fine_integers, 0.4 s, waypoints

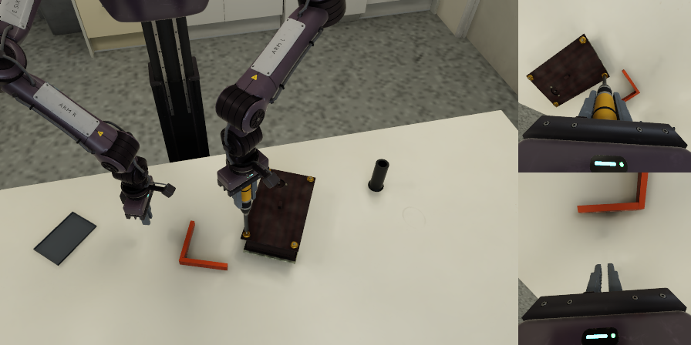R 422 -131 82, 0 0 -100, 95 -31 0, 11. L 531 124 242, 0 0 -100, 46 -89 0, 30. Base. Camera 1161 30 1100, -63 13 -77, 21 98 -1
42238,-13070,8221,25420,18427,-66,1078,53101,12424,24206,-30538,-7361,-28,3015,0,0,0

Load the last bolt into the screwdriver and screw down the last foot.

42241,-13095,8220,25419,18424,-66,1078,53151,12473,23860,-30543,-7360,-34,0,9,12,-3
